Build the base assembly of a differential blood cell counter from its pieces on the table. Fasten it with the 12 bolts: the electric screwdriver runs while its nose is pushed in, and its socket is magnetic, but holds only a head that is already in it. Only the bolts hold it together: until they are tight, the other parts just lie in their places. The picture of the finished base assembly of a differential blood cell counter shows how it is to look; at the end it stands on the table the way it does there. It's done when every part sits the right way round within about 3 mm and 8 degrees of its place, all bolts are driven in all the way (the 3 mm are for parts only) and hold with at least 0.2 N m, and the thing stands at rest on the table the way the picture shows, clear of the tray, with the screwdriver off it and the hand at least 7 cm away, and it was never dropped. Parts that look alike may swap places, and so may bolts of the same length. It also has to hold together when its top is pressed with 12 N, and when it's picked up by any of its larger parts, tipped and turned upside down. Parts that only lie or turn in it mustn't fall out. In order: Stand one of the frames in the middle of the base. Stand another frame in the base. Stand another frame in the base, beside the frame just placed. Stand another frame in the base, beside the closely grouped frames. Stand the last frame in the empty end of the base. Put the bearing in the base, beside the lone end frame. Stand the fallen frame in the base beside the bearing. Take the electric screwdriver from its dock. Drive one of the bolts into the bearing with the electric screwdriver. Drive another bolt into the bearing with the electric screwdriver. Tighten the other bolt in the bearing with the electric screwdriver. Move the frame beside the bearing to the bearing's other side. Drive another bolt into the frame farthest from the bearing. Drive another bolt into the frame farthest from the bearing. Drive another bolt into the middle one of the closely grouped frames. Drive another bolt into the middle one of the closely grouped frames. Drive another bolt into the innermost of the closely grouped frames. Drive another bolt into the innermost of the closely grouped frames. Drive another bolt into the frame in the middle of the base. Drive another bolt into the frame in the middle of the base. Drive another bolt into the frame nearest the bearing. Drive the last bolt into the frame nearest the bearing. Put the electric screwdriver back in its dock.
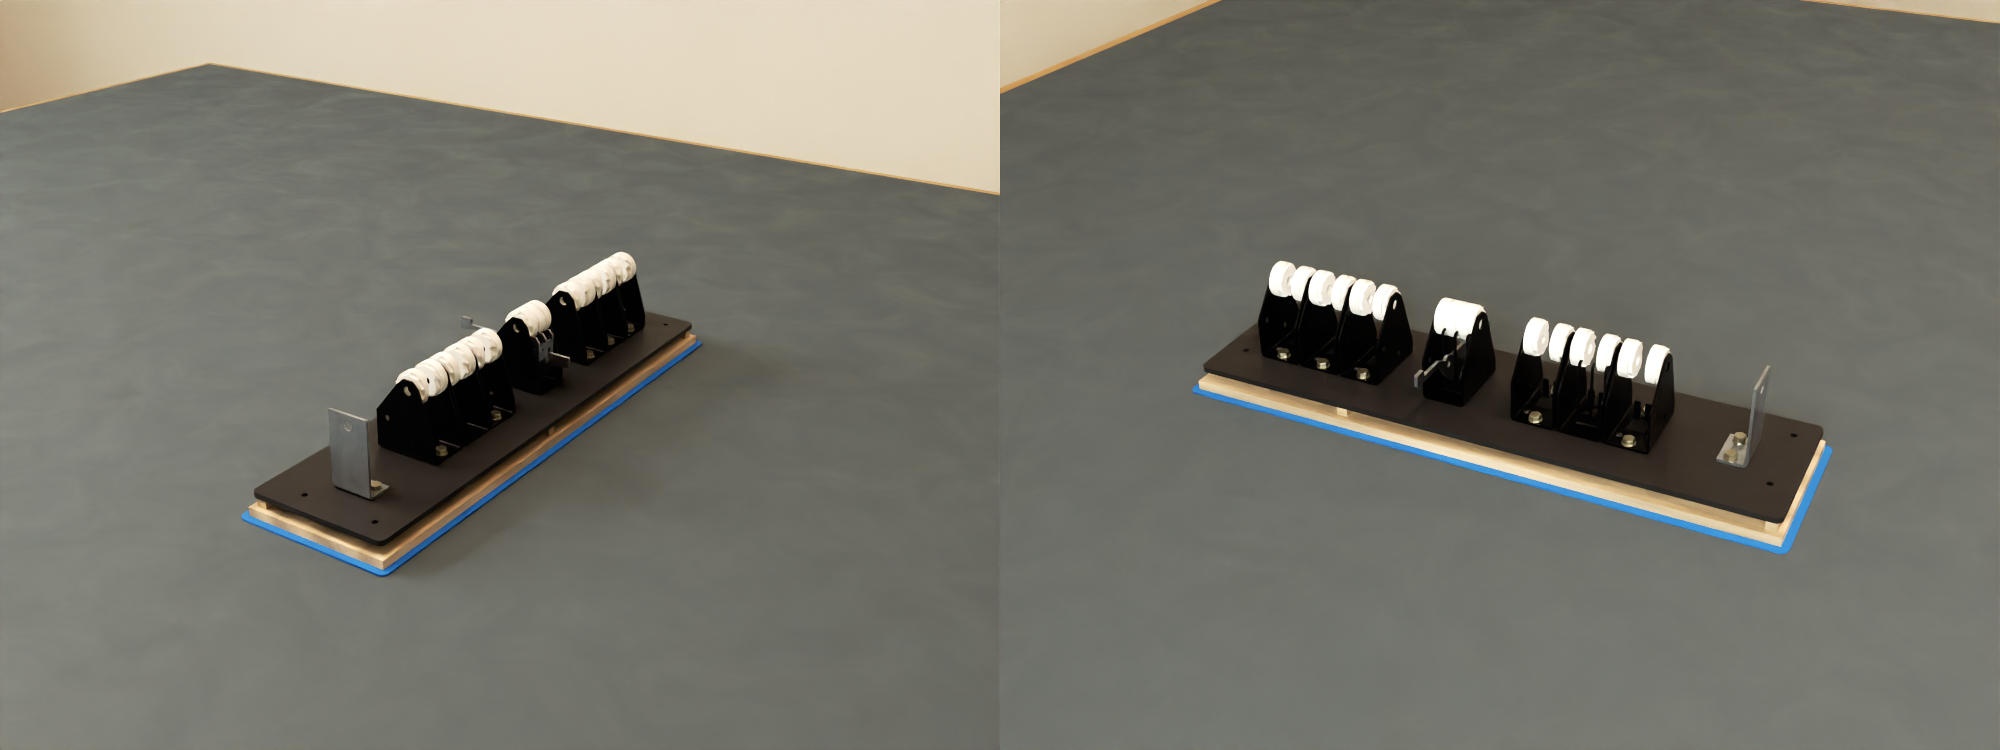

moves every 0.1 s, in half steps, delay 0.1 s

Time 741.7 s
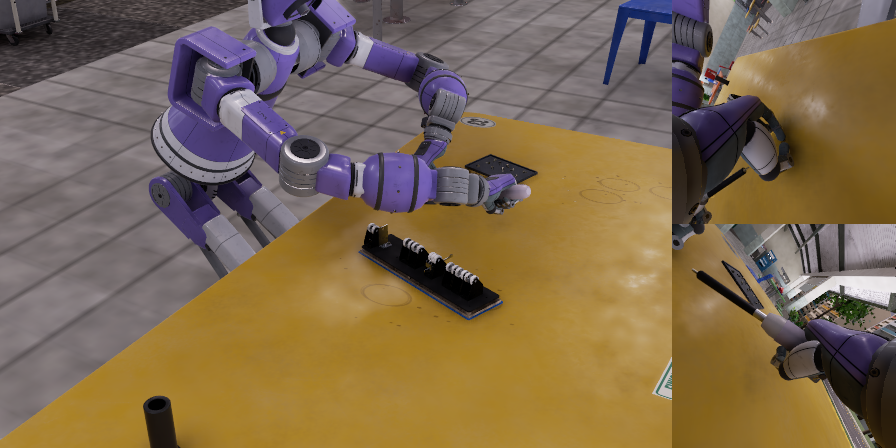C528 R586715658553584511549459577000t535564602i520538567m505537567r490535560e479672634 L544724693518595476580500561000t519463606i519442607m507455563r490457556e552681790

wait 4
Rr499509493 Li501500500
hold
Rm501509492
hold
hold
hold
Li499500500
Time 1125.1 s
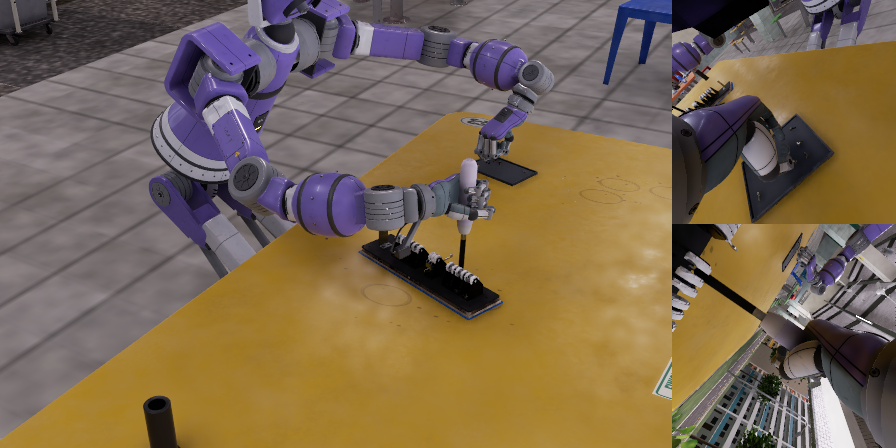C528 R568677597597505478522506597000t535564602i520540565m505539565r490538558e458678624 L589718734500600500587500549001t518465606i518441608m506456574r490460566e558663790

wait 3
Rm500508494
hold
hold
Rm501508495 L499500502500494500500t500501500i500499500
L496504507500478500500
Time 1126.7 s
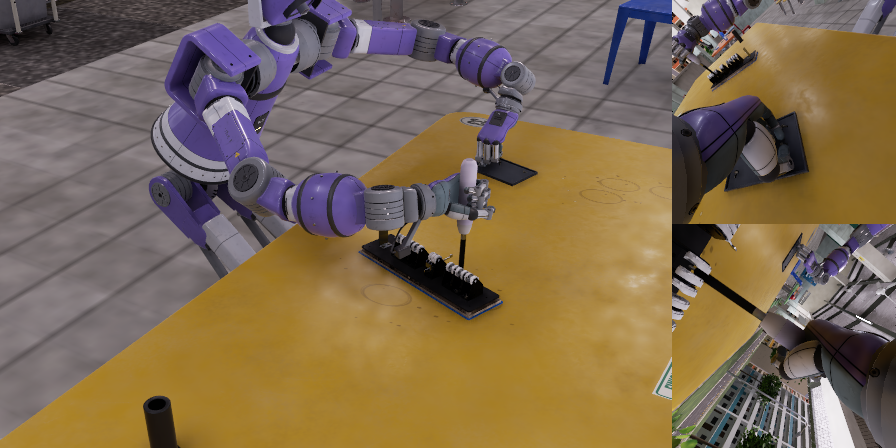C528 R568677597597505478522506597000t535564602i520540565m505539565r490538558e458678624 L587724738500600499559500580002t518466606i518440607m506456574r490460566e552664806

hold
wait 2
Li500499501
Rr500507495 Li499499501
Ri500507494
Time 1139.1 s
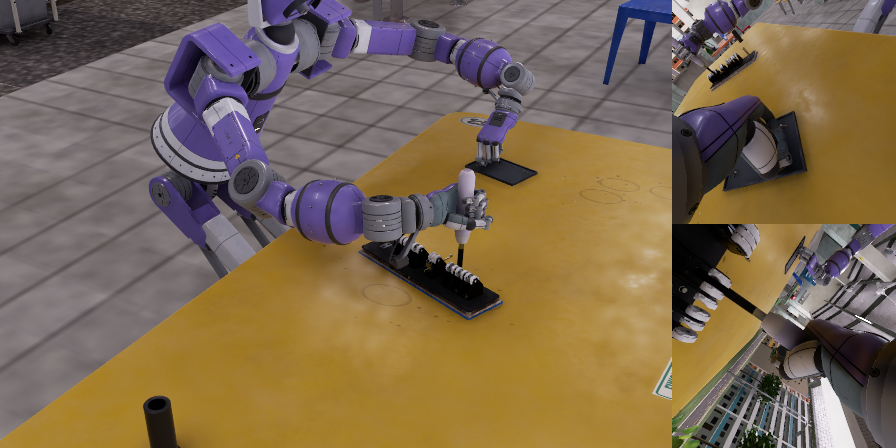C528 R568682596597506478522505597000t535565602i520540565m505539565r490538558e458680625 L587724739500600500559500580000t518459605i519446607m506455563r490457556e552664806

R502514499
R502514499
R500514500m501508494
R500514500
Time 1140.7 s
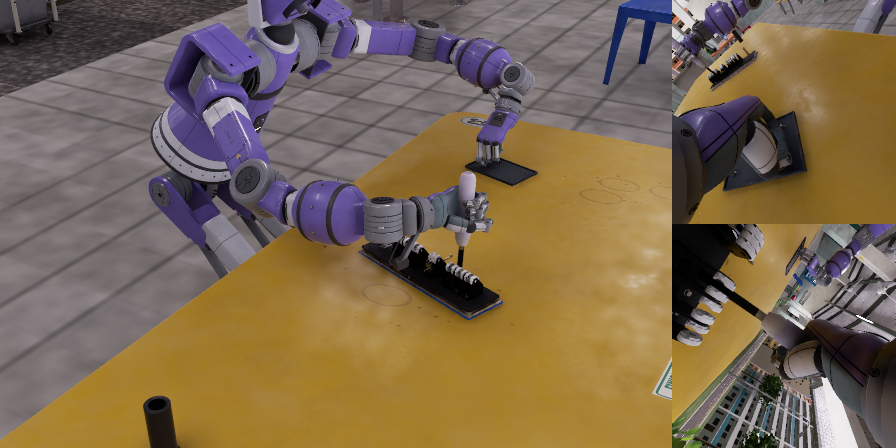C528 R568683596597506478522505597000t535564602i520540565m506539565r490538558e458680625 L587724739500600500559500580000t518459605i519446607m506455563r490457556e552664806

hold
hold
Rm499508494
hold
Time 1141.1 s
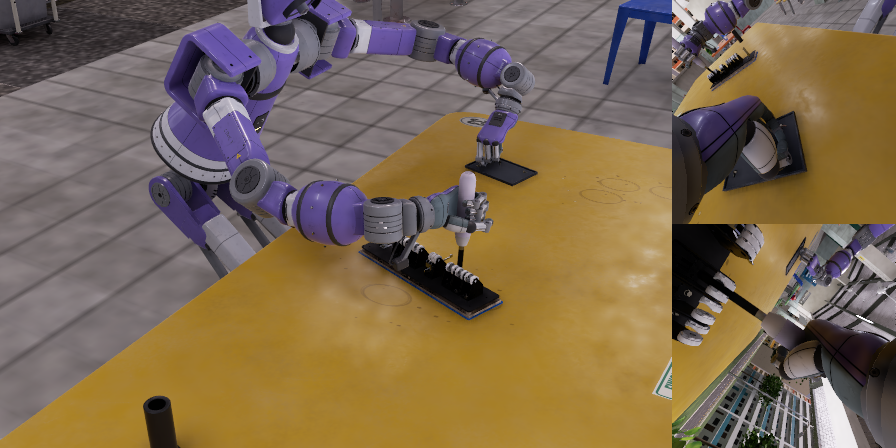C528 R568683596597506478522505597000t535565602i520540565m506539565r490538558e458680625 L587724739500600500559500580000t518459605i519446607m506455563r490457556e552664806

hold
hold
hold
hold
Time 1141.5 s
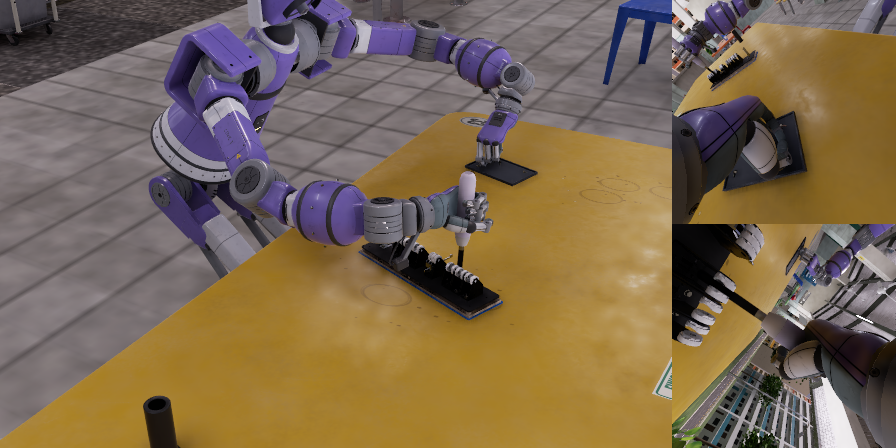C528 R568683596597506478522505597000t535565602i520540565m505539565r490538558e458680625 L587724739500600500559500580000t518459605i519446607m506455563r490457556e552664806

Rm501508494
hold
hold
hold
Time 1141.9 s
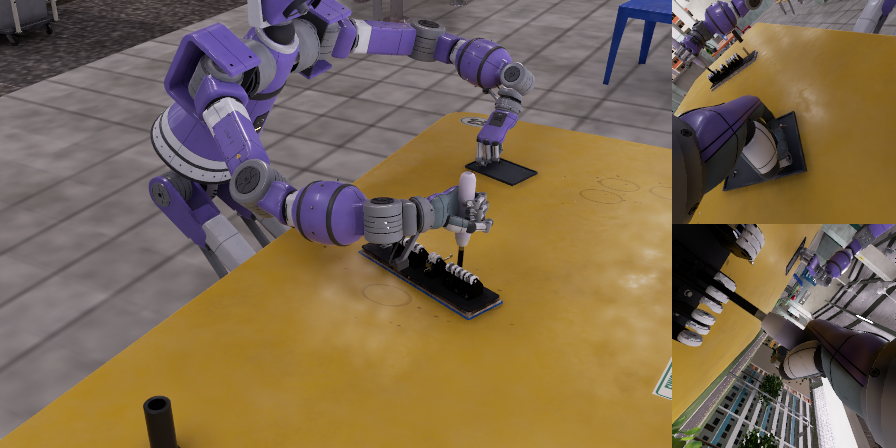C528 R568683596597506478522505597000t535565602i520540565m506539565r490538558e458680625 L587724739500600500559500580000t518459605i519446607m506455563r490457556e552664806

hold
hold
Rr500507495
hold
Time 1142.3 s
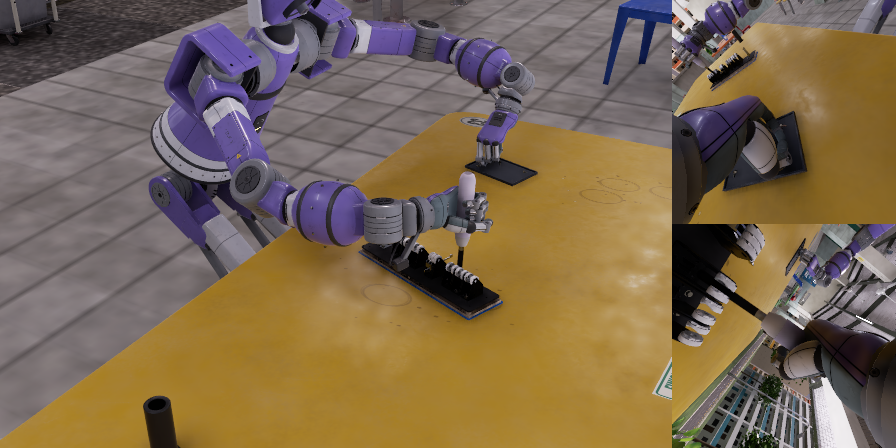C528 R568683596597506478521505598000t535564602i520540565m506539565r490538558e458680625 L587724739500600500559500580000t518459605i519446607m506455563r490457556e552664806

hold
hold
hold
hold
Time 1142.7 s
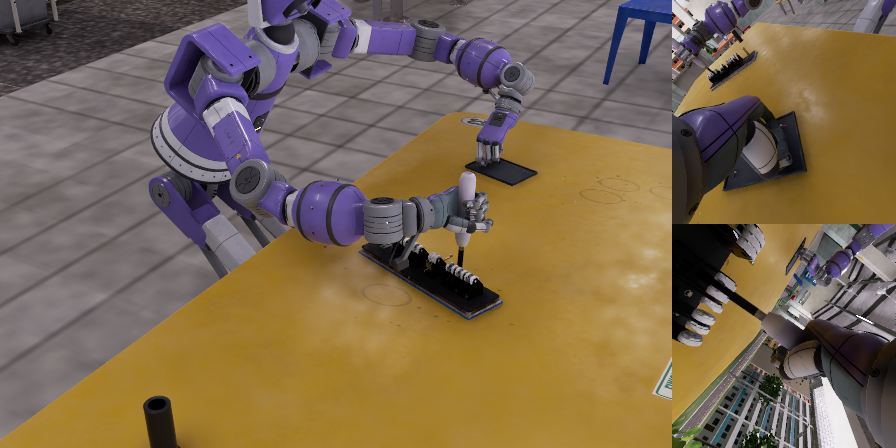C528 R568683596597506478522505597000t535564602i520540565m506539565r490538559e458680625 L587724739500600500559500580000t518459605i519446607m506455563r490457556e552664806

hold
hold
Rm499508494r499507495
hold
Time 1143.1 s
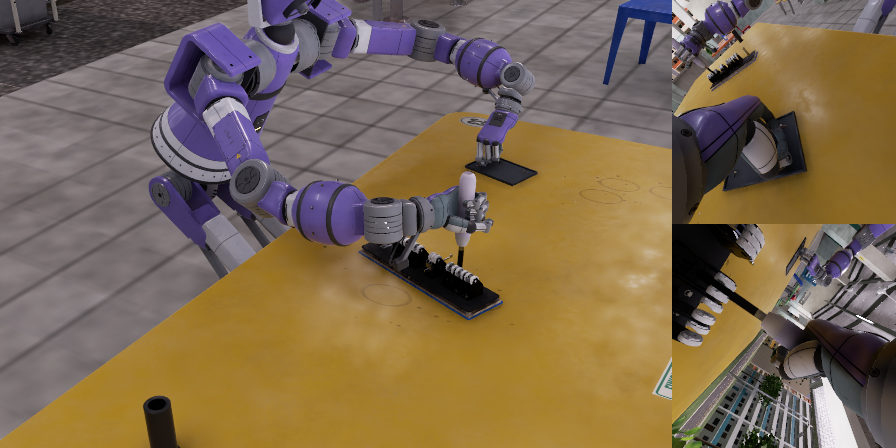C528 R568683596597506478522505597000t535564602i520540565m505539565r490538559e458680625 L587724739500600500559500580000t518459605i519446607m506455563r490457556e552664806

hold
hold
hold
hold
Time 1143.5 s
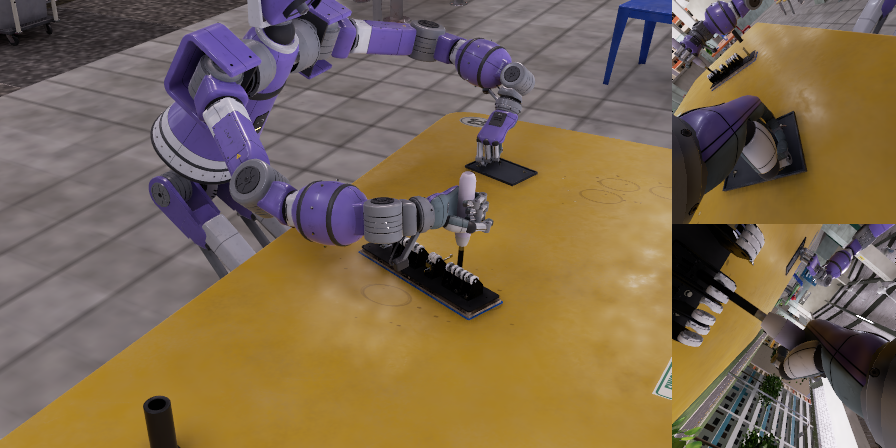C528 R568683596597506478522505597000t535564602i520540565m505539565r490538559e458680625 L587724739500600500559500580000t518459605i519446607m506455563r490457556e552664806

Rm501508494
hold
hold
R500506500 L500500500
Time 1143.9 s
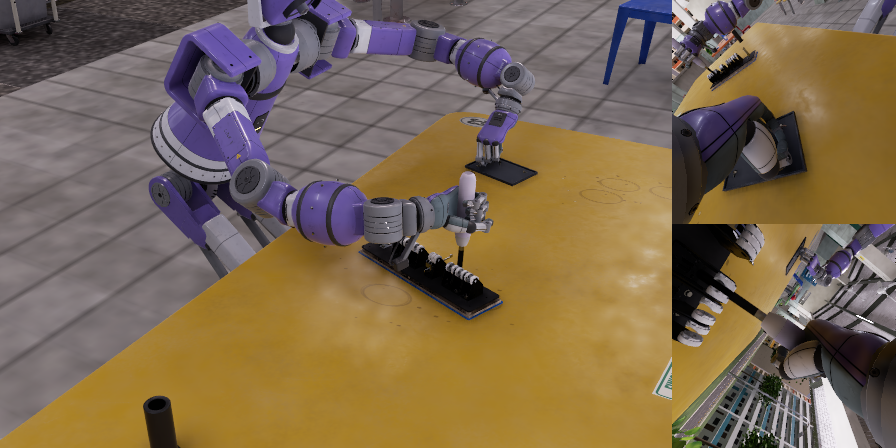C528 R568683596597506478522505597000t535564602i520540565m506539565r490538559e458680625 L587724739500600500559500580000t518459605i519446607m506455563r490457556e552664806

R500492500r500507494 L497486497
R502472499 L491474490501502498500
R501442504500500500500 L471478469500506494500
R502424514505500503500 L448488446500510492500
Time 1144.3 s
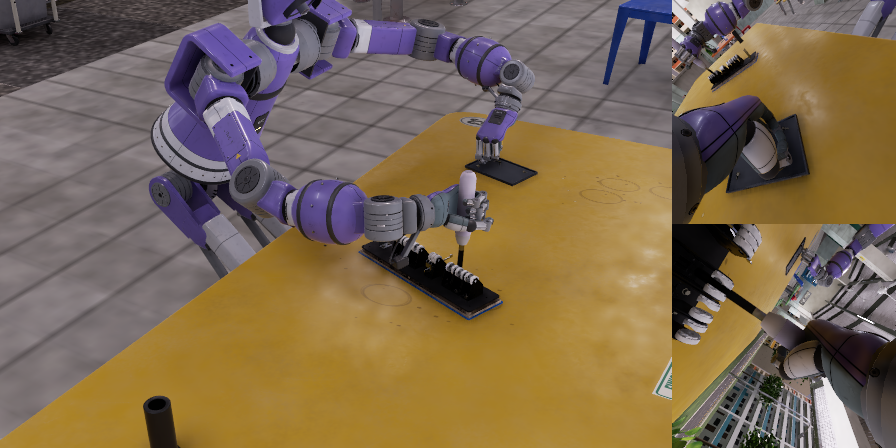C528 R568680596597506478522506597000t535564602i520540565m506539565r490537558e458678624 L585721737501600500560499580000t518459605i519446607m506455563r490457556e552663807

R508462543514502515500 L434496433499512490500e506498490
R515508570523504525500i500506492 L433498429497512488500i501503498
R517538583529504529500r499507495 L431498430495514489500
R515546585531504529500 L428498429491514490500
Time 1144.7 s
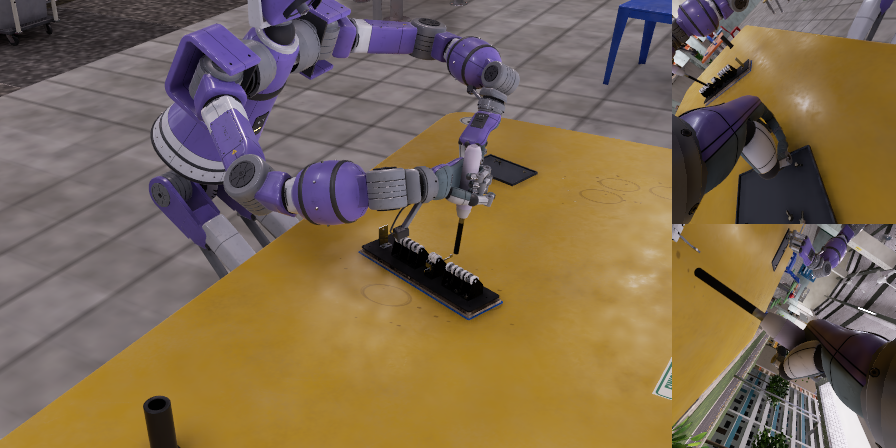C528 R570675606595520477524497597000t535564602i520540565m506539565r490537558e455677622 L573720724509600499566495575000t518459605i519446607m506455563r490457556e554663804

R517552583531504531500m499508495 L430498428489514491500e510506475
R516552581529504531500 L431500430487512491500
R516552581529502529500 L433500429485512492500
R516554581529502529500 L433500429483514492500t501497499
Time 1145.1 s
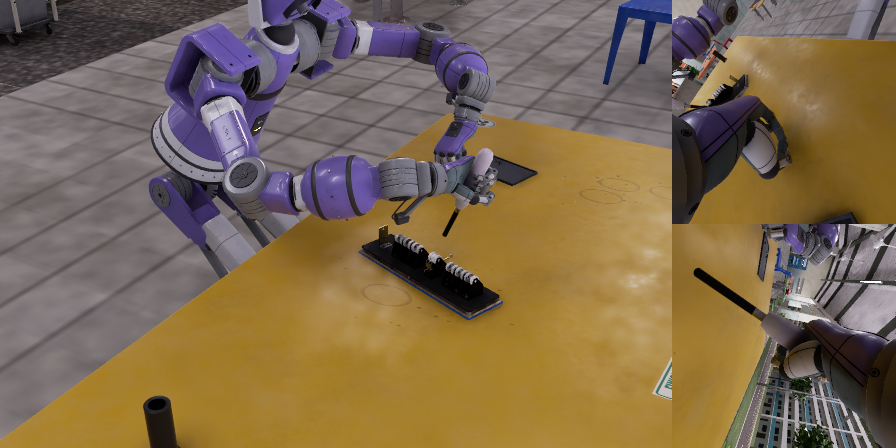C528 R574687623588544481529482594000t535564602i520540565m505539565r490537558e456678623 L558719709516598490573495568000t518459605i520446607m506455563r490457556e555665798

R516552579529504531500 L438498432484514494500
R516550581529504531500i501506493 L442500441484512496500e507512465
R516550581529504531500 L460508459489508497500
R518552580529504529500 L480516479493504498500i500504498
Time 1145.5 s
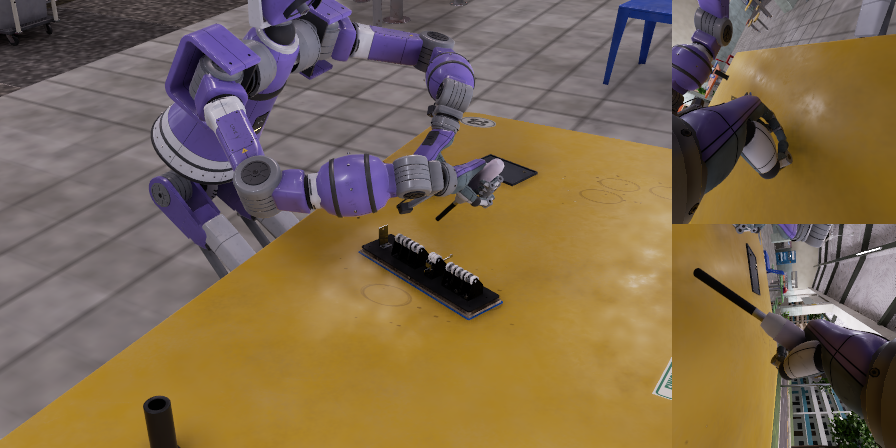C528 R577700642575566492538468587000t535564602i520540565m505539565r490537558e461679626 L545720694519596478579499561000t519459605i520446607m506455563r490457556e557668791

R518552578529504529500m501508494 L492514492
R518552578529504529500
R513552575528504527500 L500500500498500501500
R506550565523502525500 L501500502
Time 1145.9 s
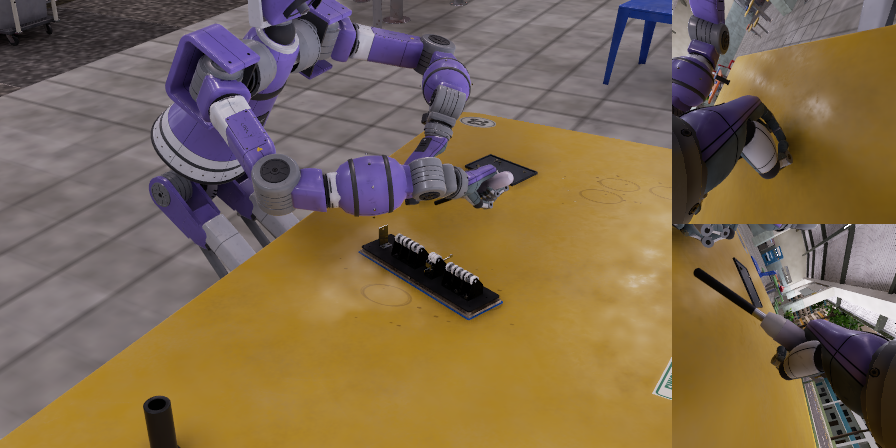C528 R580711656562579503547461579000t535564602i520540565m506539565r490537558e469681631 L544721693519595476579500561000t519459606i519446607m506455563r490457556e557669790

R494542545513502515500
R487530528e494522510
R489516511
Rr499507496
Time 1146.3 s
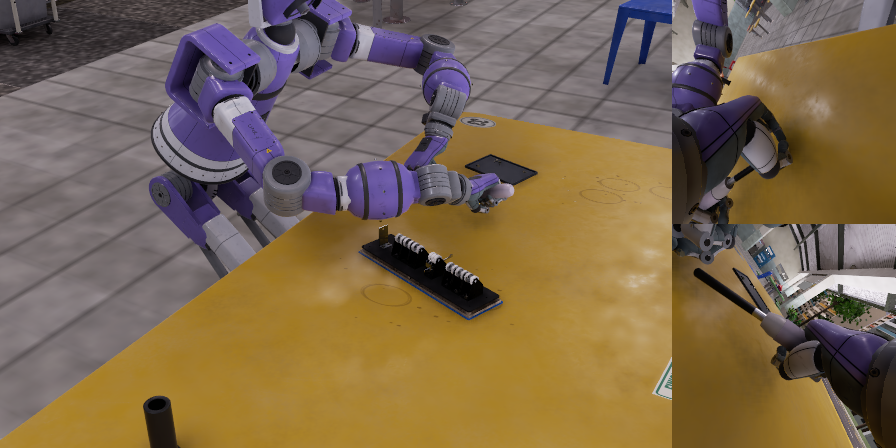C528 R579719665555583509551459575000t535564602i520540565m506539565r490537558e469685633 L544721693518595476579500561000t519459606i519446607m506455563r490457556e556669790

hold
Lt500497499
Rm499508495
Rr500507495
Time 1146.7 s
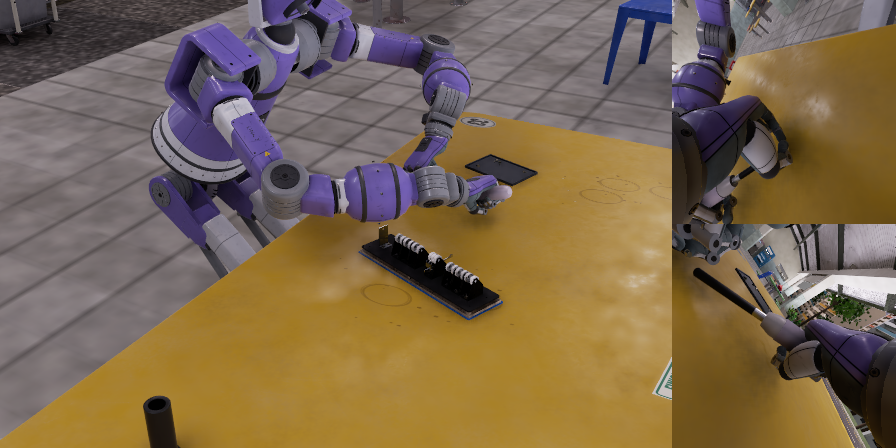C528 R579719665555583508551459575000t535564602i520540565m505539565r490538559e469685633 L544721693518595476579500561000t519459606i519446607m506455563r490457556e556669790

hold
Rm500508494
L500504500
L498510501
L498514501
L498514501
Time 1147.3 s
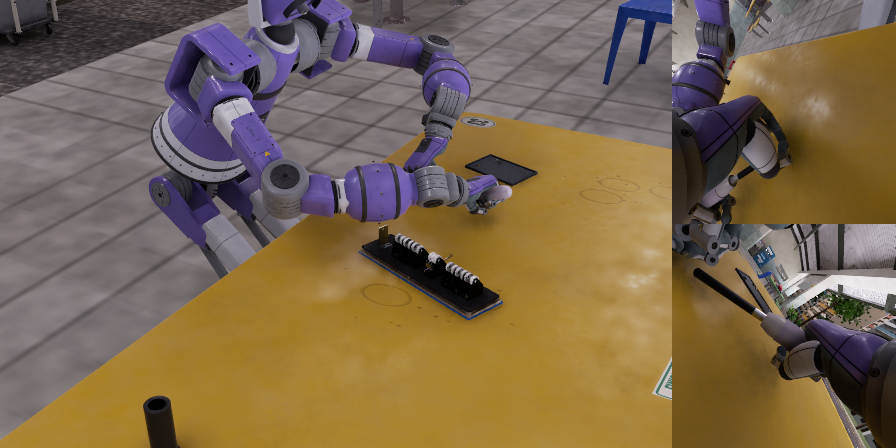C528 R579719665555583508551459575000t535564602i520540565m505539565r490538558e469685633 L544723693518595476579500561000t519459606i519446607m506455563r490457556e556670790

hold
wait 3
Rm501508494 L501504502
hold
hold
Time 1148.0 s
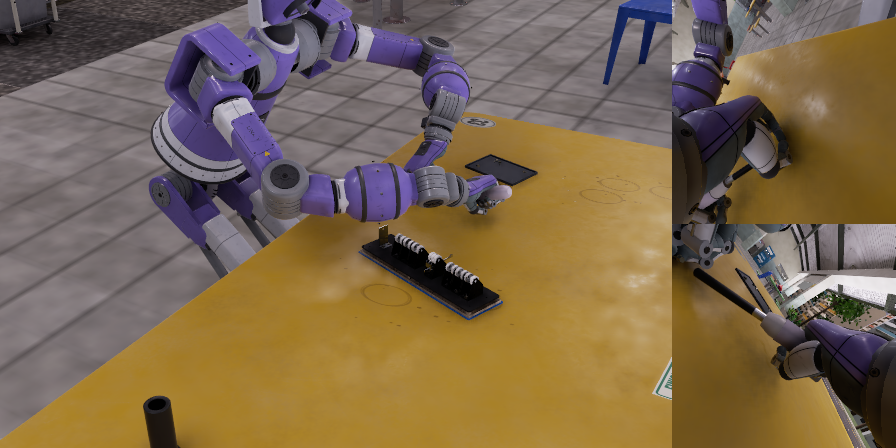C528 R579719665555583508551459575000t535564602i520540565m506539565r490537558e469685633 L544724693518595476579501561000t519459606i519446607m506455563r490457556e556670791

hold
Rm500508494r499507495
hold
hold
hold
Ri500507494
hold
hold
Rm499508494
Ri501506493
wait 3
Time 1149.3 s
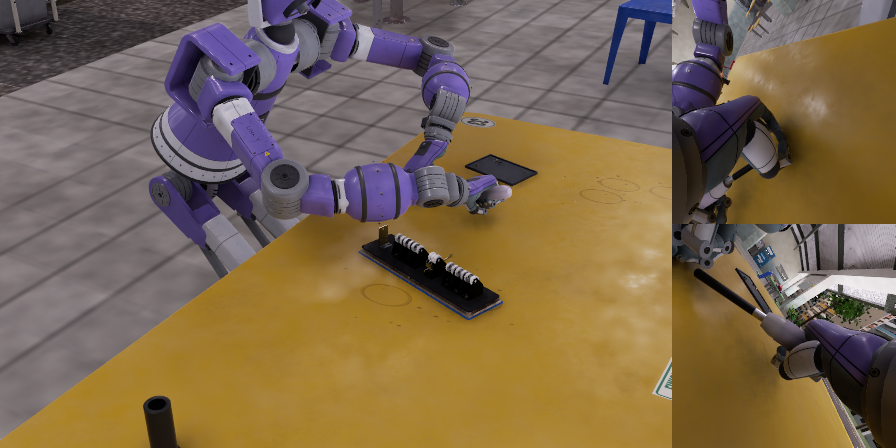C528 R579719665555583508551459575000t535565602i520540565m506539565r490538558e469685633 L544724693518595476579501561000t519459606i519446607m506455563r490457556e556670791

hold
hold
hold
Rm501508494
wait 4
Lt499497498
hold
hold
hold
Rm499508494 Lt500497499
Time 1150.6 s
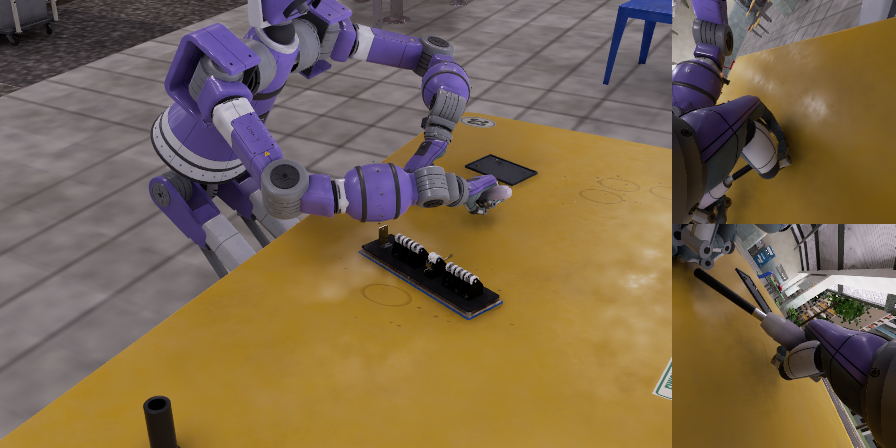C528 R579719665555583508551459575000t535565602i520540565m506539565r490538558e469685633 L544724693518595476579501561000t518459605i519446607m506455563r490457556e556670791

Ri501506492
hold
hold
R497500503r500507495
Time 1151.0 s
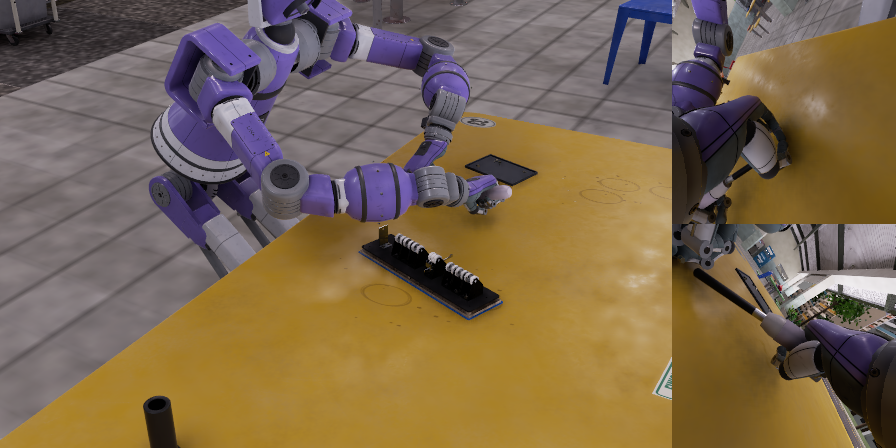C528 R579719665555583508551459575000t535564602i520540565m505539565r490538558e469685633 L544724693518595475579501561000t518459606i519446607m506455563r490457556e556670791

R493500506
R490502509
R488504510m501508494
R489504511
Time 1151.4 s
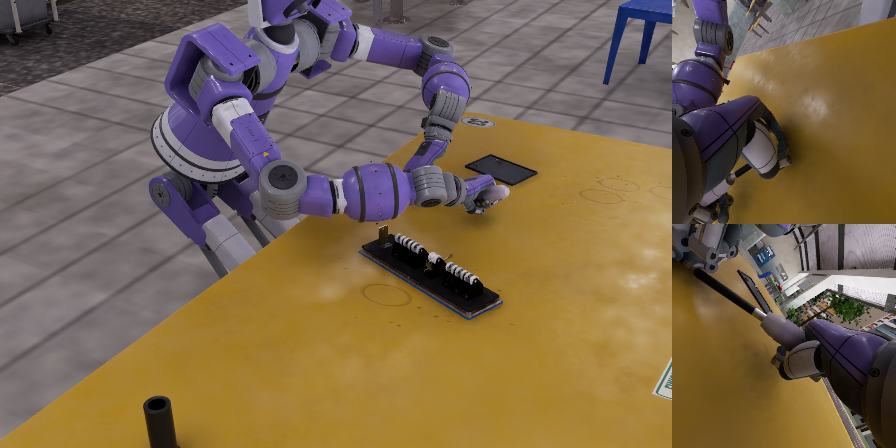C528 R577720667555583508551459575000t535564602i520540565m506539565r490537558e468685633 L544724693518595475579501561000t518459606i519446607m506455563r490457556e556670791

R492502508 L499502502
R496500507
hold
R499500502i500506493r499507495 L500502500
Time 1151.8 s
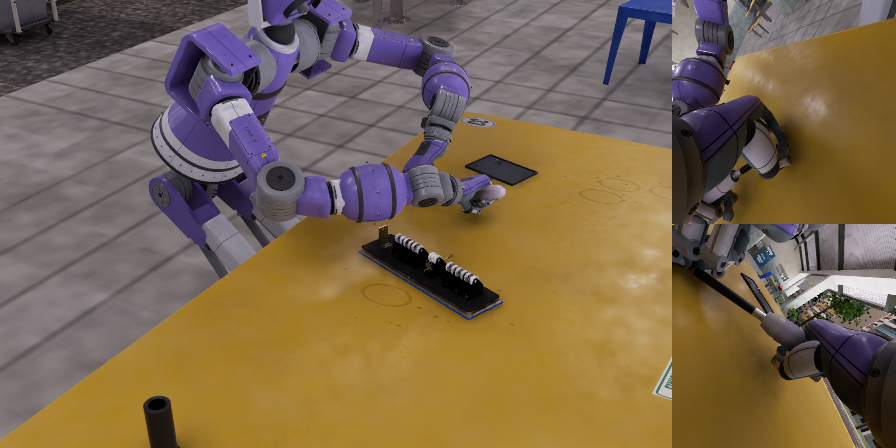C528 R576720668555583508551459575000t535564602i521540565m506539565r490537558e467685632 L544724694518595476579500561000t518459606i519446607m506455563r490457556e556670791

R501502502
R498502501
R498502499m499508495
R497500497
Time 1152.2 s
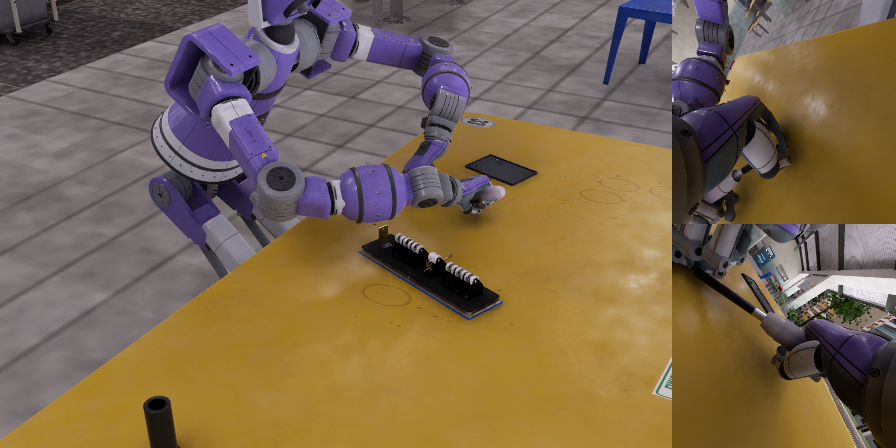C528 R576721668555583509551459575000t535564602i520540565m505539565r490537558e467685632 L544724693518595476579500561000t518459606i519446607m506455563r490457556e556670791

R498498499
R496496499 Lt500497498
Ri501506493
R499496502
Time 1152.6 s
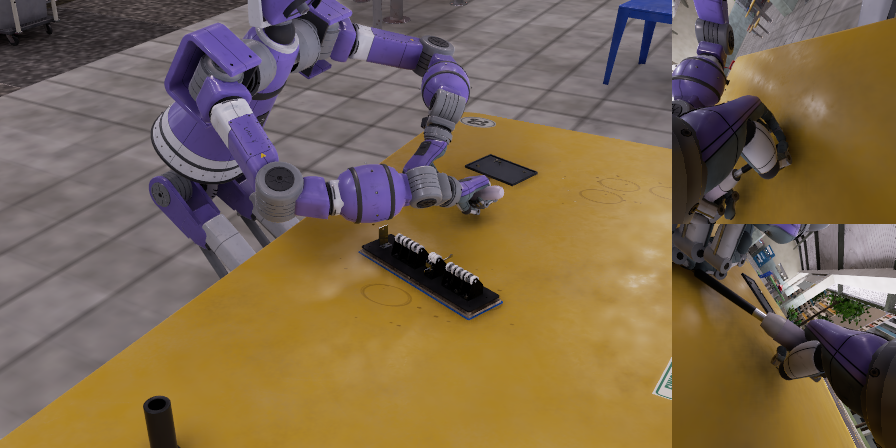C528 R575721668555583508552459575000t535564602i520540565m505539565r490537558e466685632 L544724693518595476579500561000t518459606i519446607m506455563r490457556e556670791

R499496504
R500496506
R502498506m501508494
R504502505
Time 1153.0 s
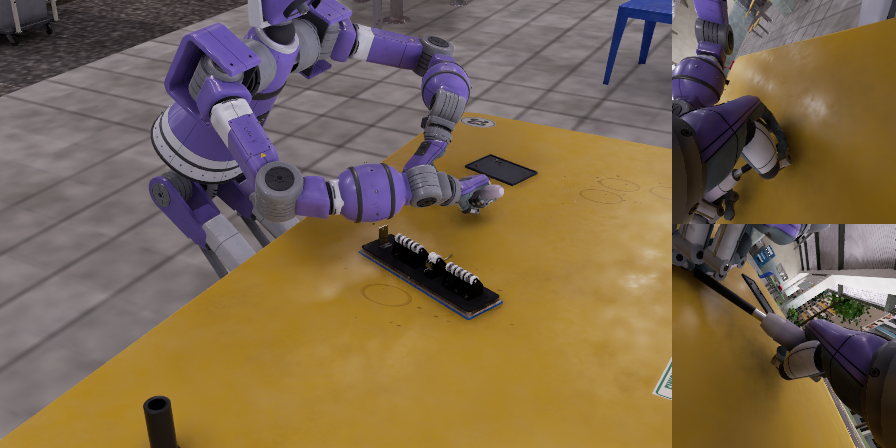C528 R575720669555583508551459576000t535564602i520540565m505539565r490538558e466685632 L544724693518595476579500561000t518459605i519446607m506455563r490457556e556670791

R502504501
R498504501
R497504497
R496502499m500508494
